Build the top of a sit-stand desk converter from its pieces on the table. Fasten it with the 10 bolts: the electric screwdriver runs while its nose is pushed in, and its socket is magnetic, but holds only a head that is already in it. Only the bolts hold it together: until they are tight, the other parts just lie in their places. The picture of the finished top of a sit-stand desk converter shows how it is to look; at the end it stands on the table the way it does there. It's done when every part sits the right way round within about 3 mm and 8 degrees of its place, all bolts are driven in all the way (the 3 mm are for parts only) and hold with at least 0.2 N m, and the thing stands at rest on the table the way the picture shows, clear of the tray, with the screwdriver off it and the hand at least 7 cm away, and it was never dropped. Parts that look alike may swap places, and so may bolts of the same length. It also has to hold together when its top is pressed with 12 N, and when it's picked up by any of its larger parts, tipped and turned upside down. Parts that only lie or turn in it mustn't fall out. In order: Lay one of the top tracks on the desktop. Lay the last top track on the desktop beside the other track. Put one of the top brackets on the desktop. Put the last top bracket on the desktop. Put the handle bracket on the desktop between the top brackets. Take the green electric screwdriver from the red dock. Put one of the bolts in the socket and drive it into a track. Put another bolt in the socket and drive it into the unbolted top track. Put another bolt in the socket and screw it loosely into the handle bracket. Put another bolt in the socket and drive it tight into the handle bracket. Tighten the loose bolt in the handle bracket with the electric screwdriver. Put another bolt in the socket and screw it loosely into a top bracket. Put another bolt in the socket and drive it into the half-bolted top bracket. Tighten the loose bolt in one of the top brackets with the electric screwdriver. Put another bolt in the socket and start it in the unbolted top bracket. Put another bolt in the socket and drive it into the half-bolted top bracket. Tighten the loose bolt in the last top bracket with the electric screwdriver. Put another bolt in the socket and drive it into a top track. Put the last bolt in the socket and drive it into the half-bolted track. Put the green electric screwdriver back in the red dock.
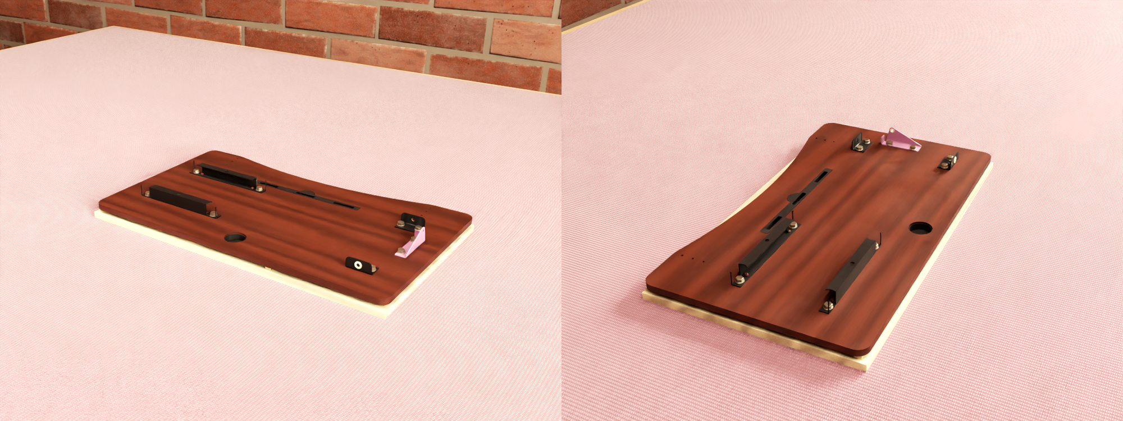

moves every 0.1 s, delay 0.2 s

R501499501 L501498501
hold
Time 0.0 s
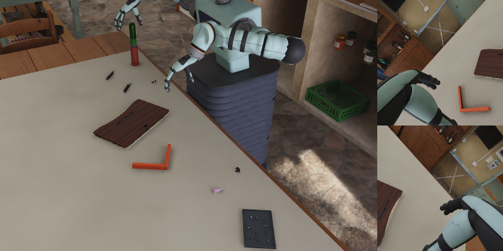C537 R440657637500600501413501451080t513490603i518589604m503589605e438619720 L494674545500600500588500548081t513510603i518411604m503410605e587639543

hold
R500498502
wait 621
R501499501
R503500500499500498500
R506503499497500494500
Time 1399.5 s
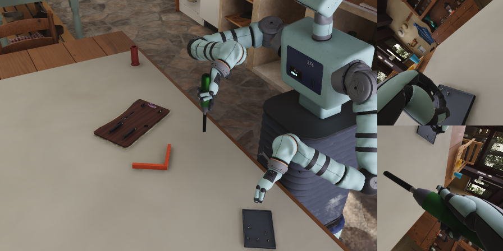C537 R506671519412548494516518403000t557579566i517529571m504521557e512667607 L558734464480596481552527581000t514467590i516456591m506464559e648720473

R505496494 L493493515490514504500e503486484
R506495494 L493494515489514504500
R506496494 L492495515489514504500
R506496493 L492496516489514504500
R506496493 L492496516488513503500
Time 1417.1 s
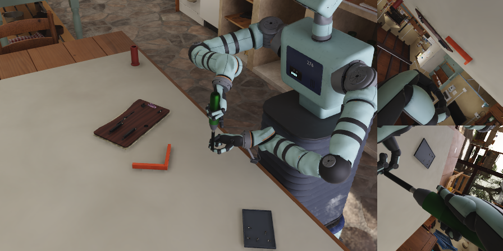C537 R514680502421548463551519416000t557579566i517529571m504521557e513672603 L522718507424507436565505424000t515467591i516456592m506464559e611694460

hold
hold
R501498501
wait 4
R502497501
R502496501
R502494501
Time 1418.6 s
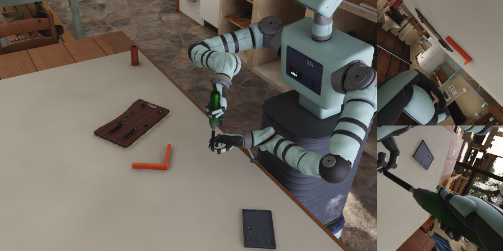C537 R514678502422549461553518417000t557579566i517529571m504521557e513670604 L522718507424507436565505424000t514467591i516457591m506464559e611694460

R501493501
R501494501
hold
hold
R502497501
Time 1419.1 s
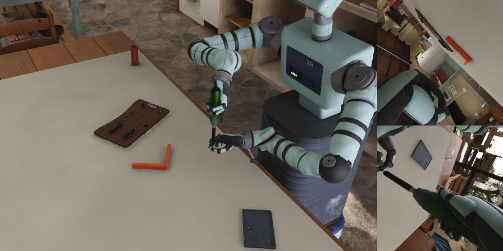C537 R514676502422549461553518417000t557579566i517529571m504521557e513668603 L522718507424507436565505424000t514466591i516457591m506464559e611694460

hold
hold
hold
hold
hold
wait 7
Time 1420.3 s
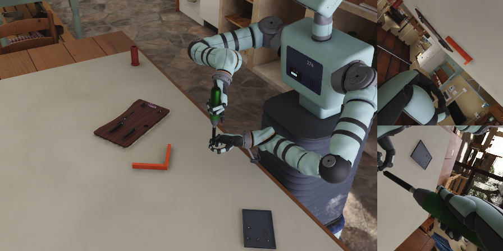C537 R514675502422549461553518417000t557579566i517529571m504521557e513668603 L522718507424507436565505424000t514466591i516457591m506464559e611694460

hold
hold
hold
hold
hold
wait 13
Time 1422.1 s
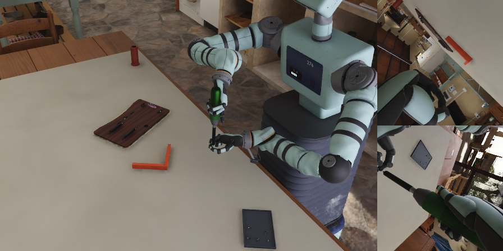C537 R514675502422549461553518417000t557579566i517529571m504521557e513668603 L522718507424507436565505424000t514466591i516457591m506464559e611694460

hold
hold
hold
hold
hold
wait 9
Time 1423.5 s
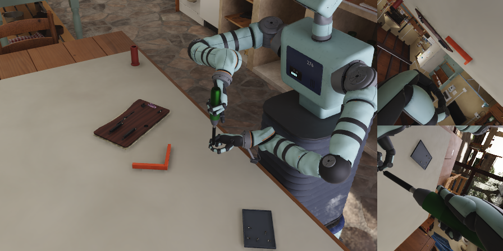C537 R514675502422549461553518417000t557579566i517529571m504521557e513668603 L522718507424507436565505424000t514466591i516457591m506464559e611694460

hold
hold
hold
hold
hold
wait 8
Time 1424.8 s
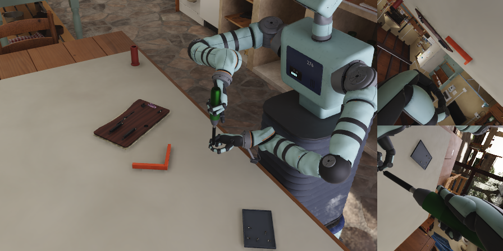C537 R514675502422549461553518417000t557579566i517529571m504521557e513668603 L522718507424507436565505424000t514466591i516457591m506464559e611694460

hold
hold
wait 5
L505497501t500499499i500499500e499496498
R501497502 L511496502t500503500i499496500m500500502
R500497503 L516494503501500500500t500506500i499492500
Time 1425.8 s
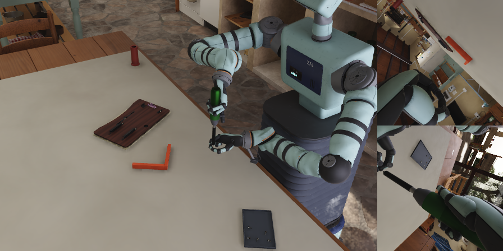C537 R514675502422549461553518417000t557579566i517529571m504521557e513668603 L522718507424507436565505424000t514466591i516457591m506464559e611694460

R500497503500501500500 L520492505503500499500t500506500i499492500
R499497505500502500500 L519493506507500499500m499500502
R497498507500502500500 L514495505511499499500
R494499510501503500500 L507498504514499498500
R492499512501504500500 L500500504517499497500
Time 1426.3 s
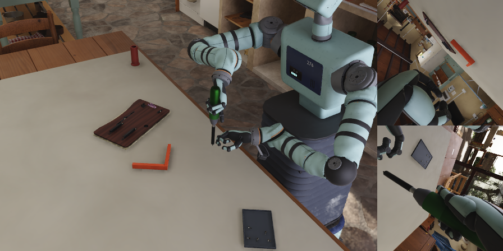C537 R513675503421549462552518416000t557579566i517529571m504521557e512668604 L530716509424512437564508424003t514472590i515449591m506464561e615695458

R490500516500505500500 L496501504518498497500e499503503
R488502519500506499500 L496501504518498497500
R486503522500507499500 L496501504517497497500
R484504524500508500500 L496501503517497496500
R483505525500508500500 L496501503518497496500
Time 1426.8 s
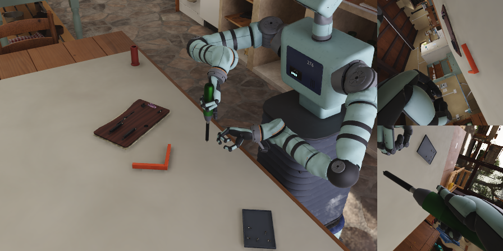C537 R508676511418549469545519413000t557579566i517529571m504521557e511669610 L531717511427536442568528432004t514473590i515448591m505464562e617697459

R482506527501508500500 L496501503518496496500
R481507528501509500500 L495501503517495496500
R481508528500509500500 L495501503517495496500e496506506
R480509528500508500500 L496501503517494496500
R481508527500508499500 L496501503516494495500
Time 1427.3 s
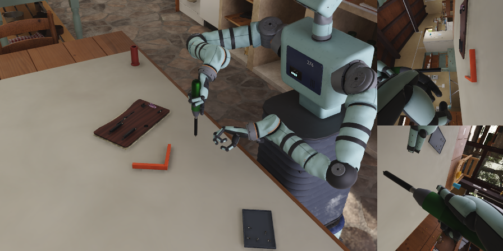C537 R497680525414548482531519407000t557579566i517529571m504521557e511671623 L528719513435559453575543450004t514473590i515448591m505464562e618702462

R483507525500508499500 L496501503516494494500
R485509523501507500500 L496501503516494494500
R487509520501506500500 L495501502516493494500
R488508517500505500500 L495501503515492494500e494505510
R491508514500505500500 L496502503515492494500
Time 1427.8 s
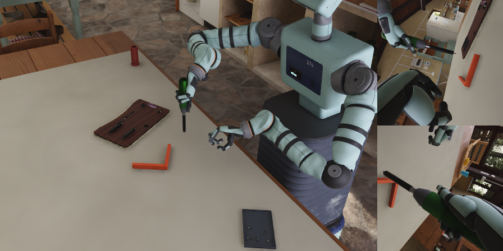C537 R486687540413549494517519403000t557579566i517529571m504521557e513673635 L525721515447578468584547474004t514473590i515448591m505464562e616706467

R494508511500504500500 L496502502515492493500
R496507507 L496502502514492493500
R497506505500502499500 L496502502514492492500
R499504503 L496502502514491492500
R501502502 L495502502513491492500
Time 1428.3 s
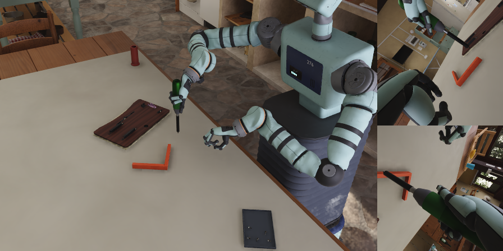C537 R481692547412548500510519402000t557579566i517529571m504521557e515675641 L522724517461591486592539500004t514473590i515448591m505464562e613710473

R502501501 L495502502513491491500e488501510
R502500500 L496502502513491490500
R501499500 L496502502512491490500
R501498500 L496503501511492491500
R502498500 L497505501509493493500
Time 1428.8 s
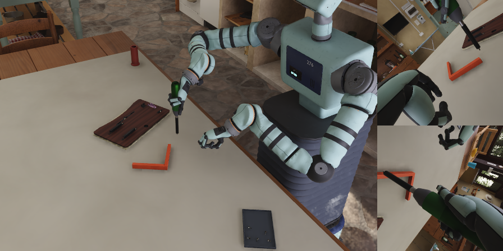C537 R480695548413549502509519402000t557579566i517529571m504521557e515676642 L520726519479598506595519524004t514473590i515448591m505464562e608712479

L498507502507494494500
L499507501504496496500
L500505500
L501503500501500500500
hold
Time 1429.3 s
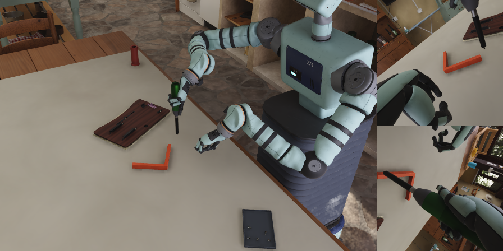C537 R480695548413549502509519402000t557579566i517529571m504521557e515676642 L518730520491598520593501537004t514473590i515448591m505464562e604713484

hold
hold
hold
B500499500
B500493500
R502498500500500500500 B500482500
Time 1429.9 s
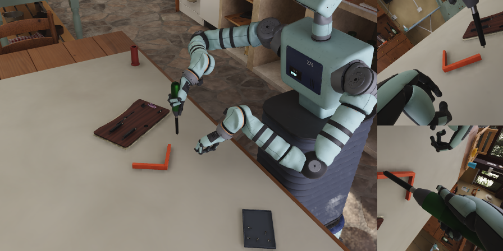C537 R480695548413549502509519402000t557579566i517529571m504521557e515676642 L517731520491597521593500537004t514473590i515448591m505464562e605713485

R500498503 B500471500
B500461499
B500452499
L500498502 B501444499
B501439499
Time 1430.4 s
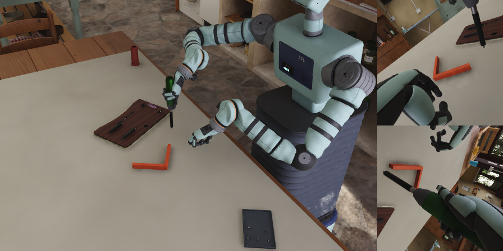C537 R473695561413548502508519402000t557579566i517529571m504521557e510676653 L510731533491597521593501537004t514473590i515448591m505464562e598713495

B500437499
B500436499
B501436499
B501439499
B500445499
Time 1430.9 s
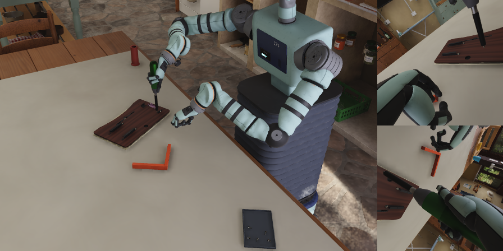C537 R456695592413548502508519402000t557579566i517529571m504521557e493676682 L493731563491597521593501537004t514473590i515448591m505464562e582713524

B500452499
B500460499
B500469499
B500480500
B500492500
